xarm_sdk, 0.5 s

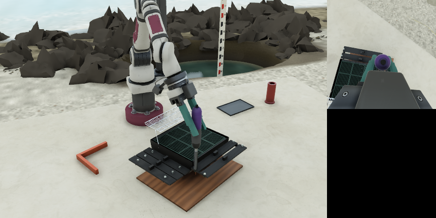R 540 39 238, 42 28 -86, 56 -83 0, 29. Camera 1349 -300 773, -85 24 -47, 29 96 -3
arm.set_servo_cartesian([540.0, 38.5, 238.5, -179.8, -30.3, 33.7])
arm.set_gripper_position(311)

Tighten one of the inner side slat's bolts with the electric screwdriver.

arm.set_servo_cartesian([539.7, 37.6, 249.0, -179.8, -30.3, 33.5])
arm.set_gripper_position(4)
